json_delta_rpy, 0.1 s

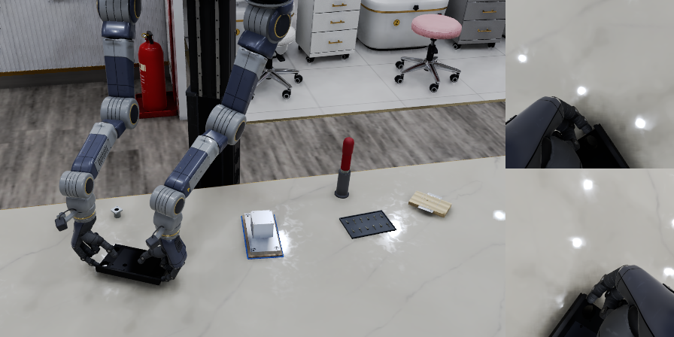R 506 -141 46, 2 65 -76, -2 -76 -65, 42, tips 15 4 124, 16 79 126, 6 44 74, -10 40 66, -22 39 60. L 510 9 43, -1 -64 -77, -1 -77 64, 44, tips 15 -3 124, 15 -80 126, 6 -44 74, -10 -40 66, -21 -39 59. Base. Camera 1545 485 1149, -81 -17 -57, -22 98 2

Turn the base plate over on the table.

{"right": {"position": {"x": 0.0, "y": -3.1, "z": 0.4}, "grip": 0.37, "index": {"index_x": 0.1, "index_y": 2.3, "index_z": 0.9}}, "left": {"position": {"x": -0.4, "y": 4.1, "z": 0.5}, "grip": 0.38, "index": {"index_x": 0.5, "index_y": -1.2, "index_z": 0.2}}}
